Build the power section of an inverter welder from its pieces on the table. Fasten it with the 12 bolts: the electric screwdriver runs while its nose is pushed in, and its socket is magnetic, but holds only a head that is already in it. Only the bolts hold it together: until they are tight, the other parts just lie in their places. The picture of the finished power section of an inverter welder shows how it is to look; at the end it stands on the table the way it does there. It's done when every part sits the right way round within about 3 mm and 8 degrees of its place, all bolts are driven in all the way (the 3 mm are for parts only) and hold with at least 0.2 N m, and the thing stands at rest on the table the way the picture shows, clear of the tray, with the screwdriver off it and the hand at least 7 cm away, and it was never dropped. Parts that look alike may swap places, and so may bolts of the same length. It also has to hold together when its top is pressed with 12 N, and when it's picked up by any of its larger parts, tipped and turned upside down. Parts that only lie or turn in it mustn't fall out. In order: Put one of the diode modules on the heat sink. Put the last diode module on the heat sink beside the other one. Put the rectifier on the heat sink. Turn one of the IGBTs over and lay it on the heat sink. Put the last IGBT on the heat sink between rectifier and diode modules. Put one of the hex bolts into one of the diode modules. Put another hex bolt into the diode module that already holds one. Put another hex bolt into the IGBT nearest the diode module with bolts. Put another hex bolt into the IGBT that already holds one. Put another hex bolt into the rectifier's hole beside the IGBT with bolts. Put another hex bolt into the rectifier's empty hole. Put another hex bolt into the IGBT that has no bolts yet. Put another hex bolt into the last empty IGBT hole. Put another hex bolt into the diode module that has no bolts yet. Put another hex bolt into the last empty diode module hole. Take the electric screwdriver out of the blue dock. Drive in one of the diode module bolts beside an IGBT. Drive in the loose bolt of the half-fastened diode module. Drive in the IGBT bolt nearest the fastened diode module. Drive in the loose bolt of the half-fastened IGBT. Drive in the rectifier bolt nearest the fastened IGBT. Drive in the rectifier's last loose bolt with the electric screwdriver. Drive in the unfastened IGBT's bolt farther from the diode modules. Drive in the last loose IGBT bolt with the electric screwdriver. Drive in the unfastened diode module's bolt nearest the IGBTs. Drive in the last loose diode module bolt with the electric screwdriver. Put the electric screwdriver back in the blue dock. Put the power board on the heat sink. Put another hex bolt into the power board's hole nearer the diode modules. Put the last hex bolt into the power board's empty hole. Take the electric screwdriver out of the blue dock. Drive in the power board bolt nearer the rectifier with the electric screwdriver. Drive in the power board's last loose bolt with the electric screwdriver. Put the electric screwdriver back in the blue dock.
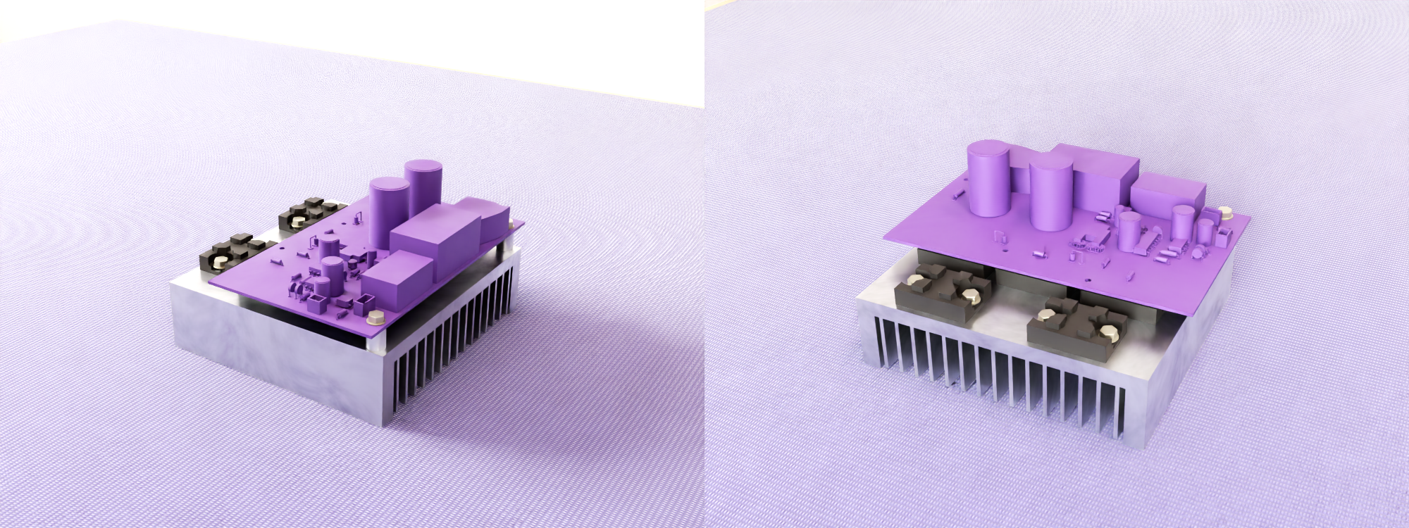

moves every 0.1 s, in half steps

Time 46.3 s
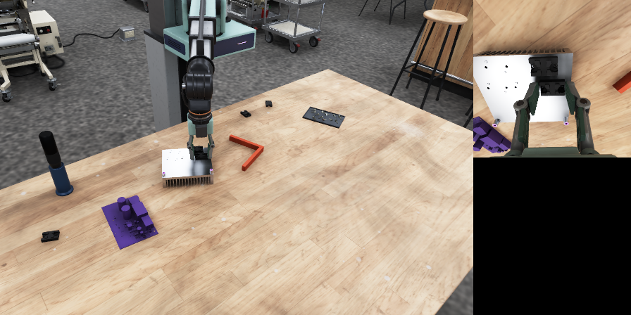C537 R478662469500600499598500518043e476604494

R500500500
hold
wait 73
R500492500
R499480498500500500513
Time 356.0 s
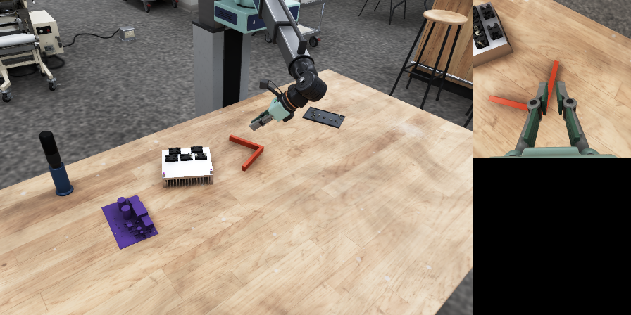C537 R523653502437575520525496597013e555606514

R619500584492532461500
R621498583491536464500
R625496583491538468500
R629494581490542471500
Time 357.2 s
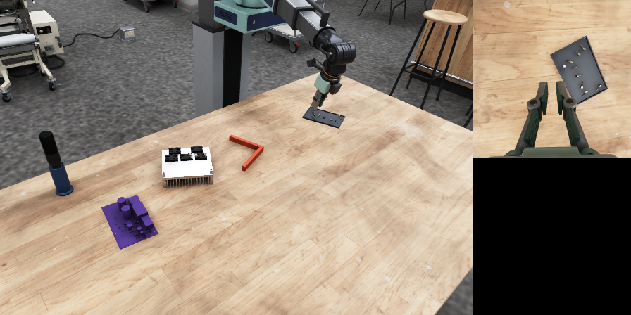C537 R581652541491595529580489558013e577595547

R621500581491558489500
R614510576492554491500
R602530566493548492500
R580550551494538494500
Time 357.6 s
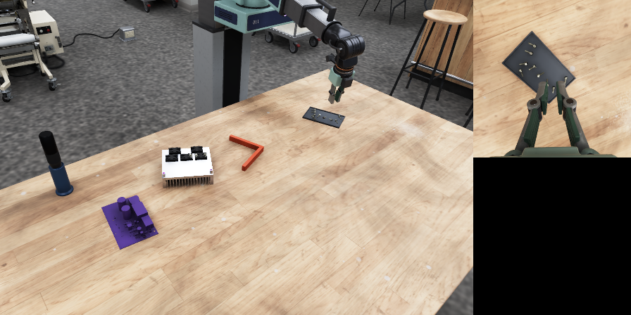C537 R599653553504597525593487533013e586595560

R553566532495526496500
R529568516496516498500
R516560505
R509544500
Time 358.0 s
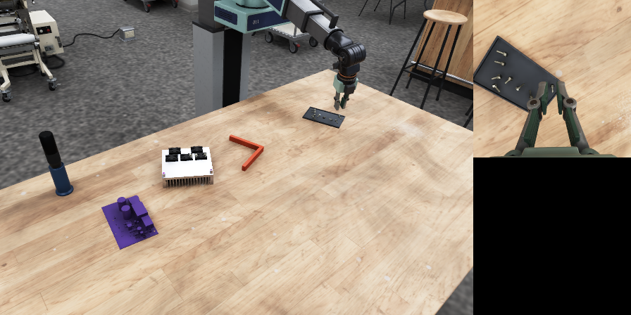C537 R606663557509597522597486522013e589603566

R504526500
hold
hold
hold
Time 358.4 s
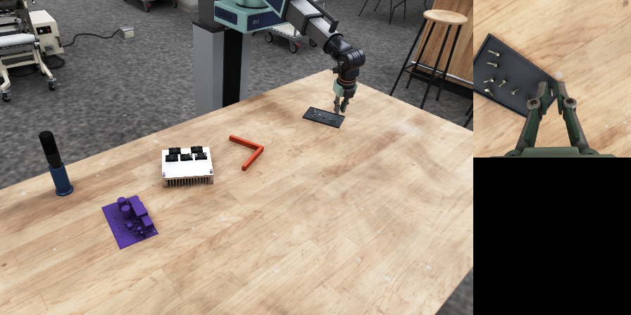C537 R607667557509597522597486522013e590606566

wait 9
R502502499501498497500
R502506499
R502508499
R500510500
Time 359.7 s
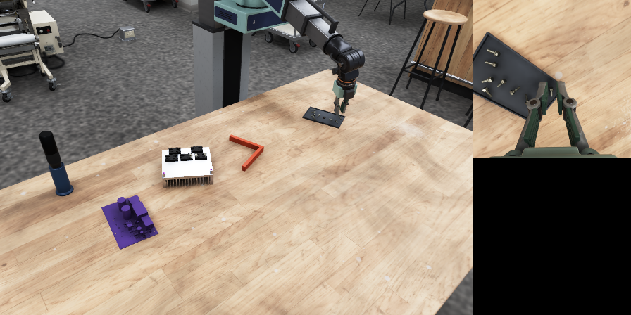C537 R607667557510597522596485523013e589607565

R500512500
R500514500
R499516498
R500516500
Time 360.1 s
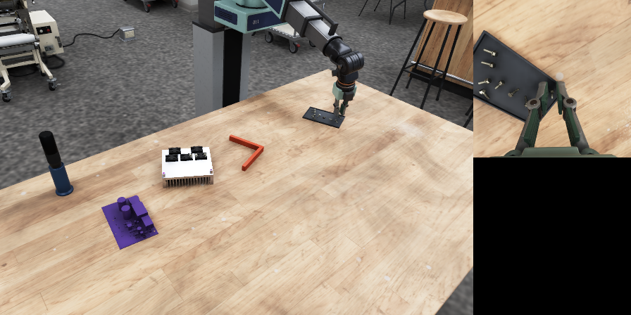C537 R607670557510597522596485523013e589608565

R500516500
R500516500
R500516500
R500500500
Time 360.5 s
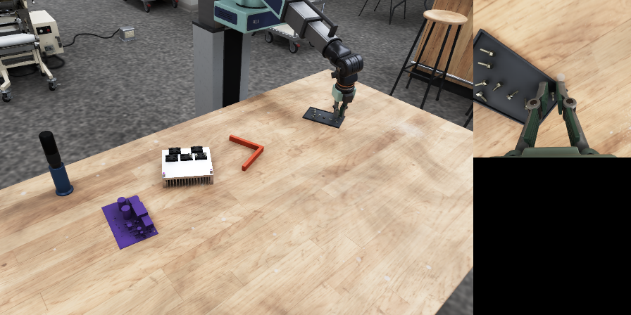C537 R607671557510597522596485523013e589610565

hold
hold
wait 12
R500500500500500500487
hold
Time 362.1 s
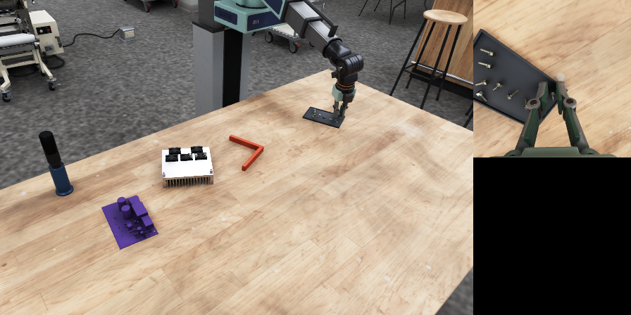C537 R607671557510597522596485523013e589610565

hold
hold
hold
hold
R500496500
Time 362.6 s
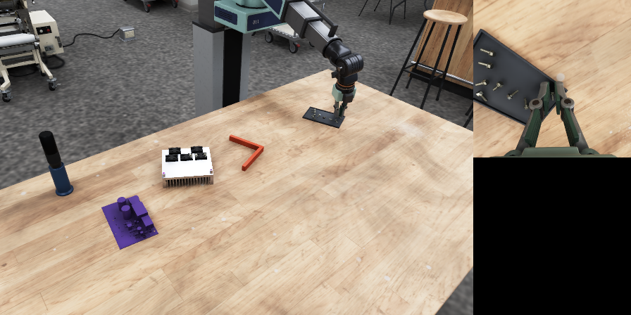C537 R607671557510597522596485523008e589610565

R500486500
R500468500
R499444498
R494426494503504501500
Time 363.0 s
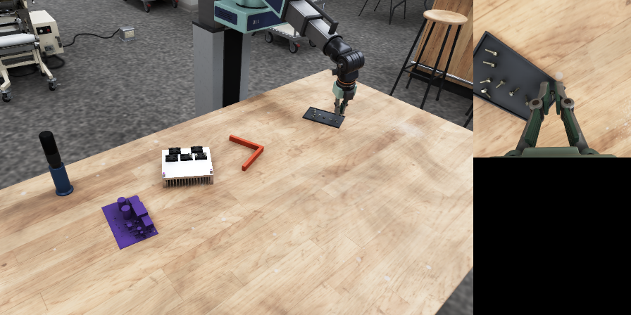C537 R607667557510597522596485523008e589606565

R479416487505510502500
R458424478511518503500
R429442464516528505500
R405462450524538505500
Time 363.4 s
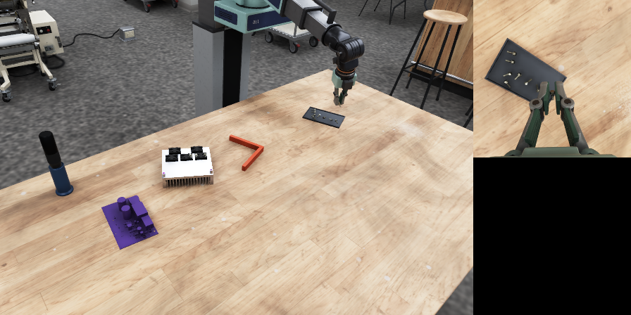C537 R601655554511596526598485514008e584597561

R389478438528546505500
R380490430530548504500
R376496427531550501500
R374500427531550498500
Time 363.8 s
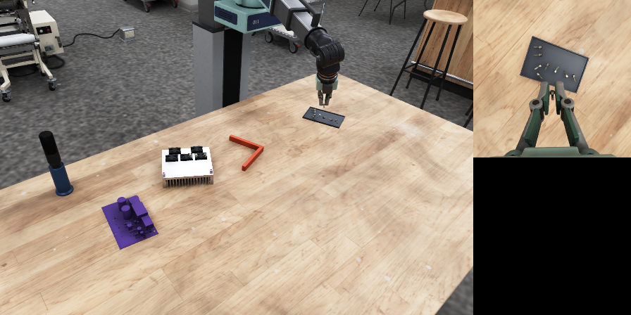C537 R584652544517591537598487487008e566597546

R375500428530552497500
R375500428529552495500
R375500428530552492500
R375500428529550490500
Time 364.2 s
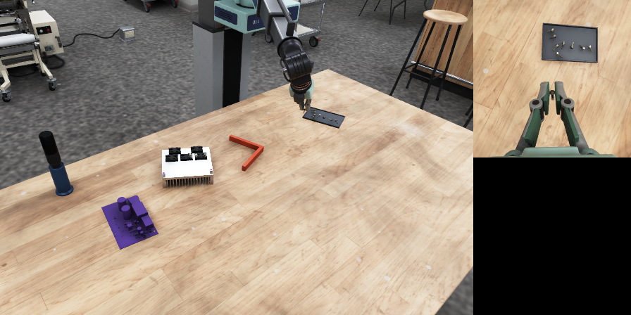C537 R564652532531584544590489457008e543601531

R379500428528550489500
R380500426527552487500
R379500424525552483500
R376500423524552482500
